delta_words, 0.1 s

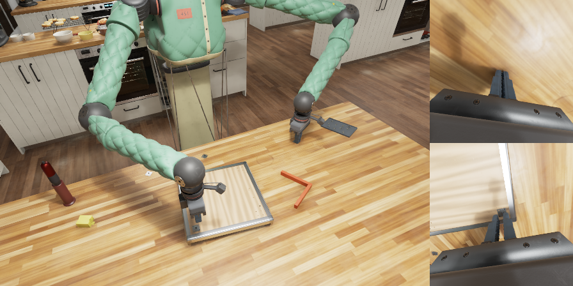R -105 726 511, 0 100 0, 25 0 -97, 10. L 343 807 977, 0 100 0, -66 0 -75, 3. Base. Camera 821, -4 63 77, 100 7 0

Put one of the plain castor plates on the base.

R left 5 up 11 away 1 tipaway 0 open 39 L left 2 up 24 near 1 tipaway 0 close 3
